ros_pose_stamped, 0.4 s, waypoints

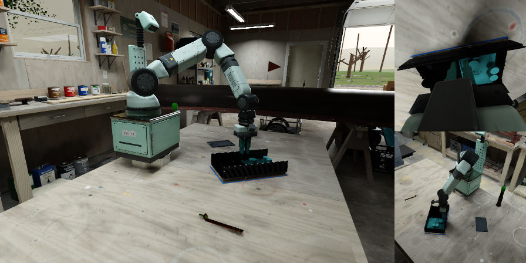R 422 147 75, 0 0 -100, 78 63 0, 16. Camera 613 -800 418, -40 88 -26, 91 42 1
pose: {position: {x: 0.4223, y: 0.1474, z: 0.0746}, orientation: {x: -0.432, y: -0.902, z: -0.002, w: 0.000}}
gripper: {position: 0.0160}

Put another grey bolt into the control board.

pose: {position: {x: 0.4236, y: 0.1494, z: 0.0829}, orientation: {x: -0.434, y: -0.901, z: -0.005, w: -0.003}}
